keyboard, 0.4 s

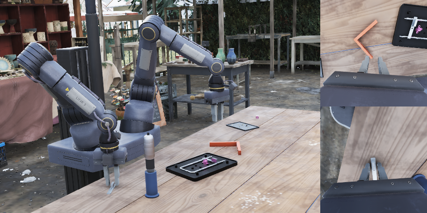R -202 563 1397, 0 100 0, 99 0 -13, 22. L 224 440 1756, 0 100 0, -77 0 -64, 26. Base. Camera 583, -1 21 98, 100 6 0

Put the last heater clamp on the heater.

R> f2
